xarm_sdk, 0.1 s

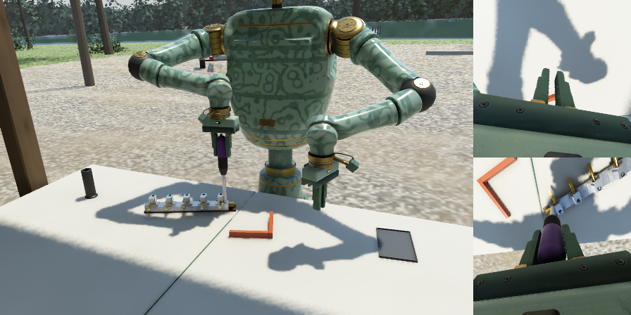R 317 -93 216, 2 1 -100, 9 -100 -1, 33. L 401 248 132, 0 0 -100, 94 -35 0, 11. Base. Camera 1300 437 618, -84 -41 -35, -42 91 -4
right.set_servo_cartesian([316.6, -93.3, 215.8, -179.6, -1.1, 5.0])
right.set_gripper_position(252)
left.set_servo_cartesian([401.2, 247.9, 131.7, -180.0, 0.1, 69.5])
left.set_gripper_position(83)
base.move(0.0, 0.0, 0.0)

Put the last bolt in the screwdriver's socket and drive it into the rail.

right.set_servo_cartesian([318.3, -95.0, 214.4, -179.9, -0.9, 4.9])
right.set_gripper_position(0)
left.set_servo_cartesian([401.2, 247.7, 131.7, -180.0, 0.1, 69.5])
